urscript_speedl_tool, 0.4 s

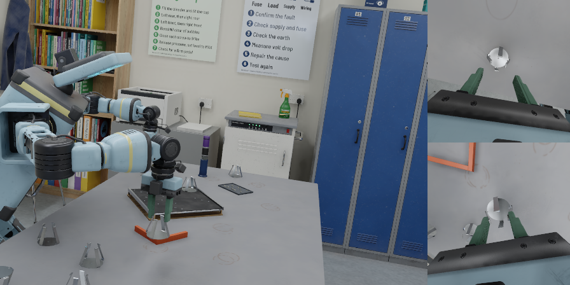R -108 498 1308, 1 100 0, 93 -1 -37, 43. L -264 540 2211, -1 100 0, -13 0 -99, 66. Base. Camera 649, 2 20 98, 99 -11 0

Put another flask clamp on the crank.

speedl(in_tool([0.173, -0.119, -0.019, -0.01, 0.00, -0.02]), a=5) # right
rq_move(179) # right
speedl(in_tool([0.000, 0.000, 0.000, 0.00, 0.00, 0.00]), a=5) # left
rq_move(103) # left
set_base([0.000, 0.000, 0.000])
